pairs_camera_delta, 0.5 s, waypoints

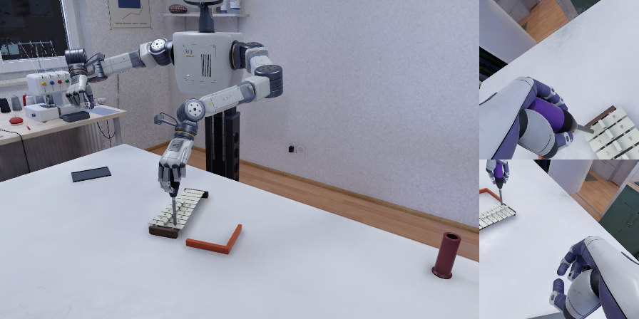R -561 -187 1300, 30 88 35, -2 38 -93, 0, tips 17 37 106, 19 58 108, 6 44 74, -10 40 66, -22 39 59. L -195 76 997, 0 93 37, 35 -35 87, 27, tips 15 -23 124, 24 -65 125, 6 -65 125, -10 -44 56, -22 -42 51. Base. Camera 617, 1 -93 -38

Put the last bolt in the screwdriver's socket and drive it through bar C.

R: position x=+0 y=+1 z=-1 grip=+1 thumb thumb_x=+0 thumb_y=+0 thumb_z=+0 index index_x=+0 index_y=-2 index_z=+0 middle middle_x=+0 middle_y=+0 middle_z=+0 ring ring_x=+0 ring_y=+0 ring_z=+0 little little_x=+0 little_y=+0 little_z=+0 | L: position x=+0 y=+4 z=+2 rotation rx=+0.1 ry=-0.1 rz=+0.0 grip=-15 thumb thumb_x=+4 thumb_y=-35 thumb_z=-13 index index_x=-3 index_y=+16 index_z=-5 middle middle_x=+0 middle_y=+14 middle_z=-5 ring ring_x=+0 ring_y=+0 ring_z=+0 little little_x=+0 little_y=+0 little_z=+1 | base forward=+0 left=+0 turn_left=+0.0
